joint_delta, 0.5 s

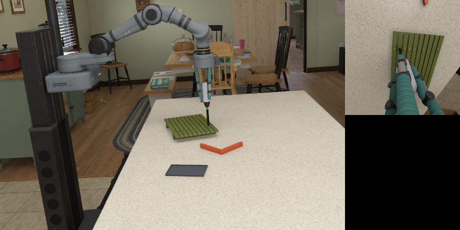R joints 0 4 57 66 -18 68 4, 692 -34 190, 0 0 -100, -45 -89 0, 33. Torso joints 834. Base. Camera 703 -1901 631, -9 96 -27, 99 7 -8

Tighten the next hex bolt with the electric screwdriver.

R500500499500499502499467 B500500500
